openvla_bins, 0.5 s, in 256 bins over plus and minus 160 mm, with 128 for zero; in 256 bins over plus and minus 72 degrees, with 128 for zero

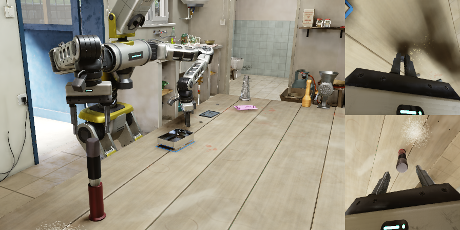R -212 35 886, -1 96 28, -98 4 -19, 70. L 76 42 1691, 7 91 41, -15 -40 90, 11. Base. Camera 553, 1 -96 -29

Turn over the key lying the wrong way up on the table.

128 128 128 128 128 128 161 136 128 122 131 129 92 0 128 128 128
